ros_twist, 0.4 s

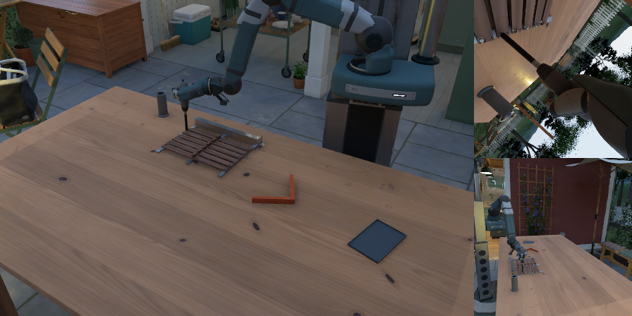R 88 -685 169, -53 -84 -13, 85 -51 -12, 0, tips 35 63 103, 20 37 68, 5 35 70. Base. Camera 1469 41 880, -79 -28 -55, -32 95 -1

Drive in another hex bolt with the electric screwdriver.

twist: {linear: {x: -0.001, y: 0.001, z: -0.008}, angular: {x: 0.01, y: 0.00, z: 0.01}}
gripper: {position: 0.000}
thumb: {thumb_x: 0.000, thumb_y: 0.000, thumb_z: 0.000}
index: {index_x: 0.000, index_y: 0.000, index_z: 0.000}
middle: {middle_x: 0.000, middle_y: 0.000, middle_z: 0.000}
cmd_vel: {linear: {x: 0.000, y: 0.000}, angular: {z: 0.000}}
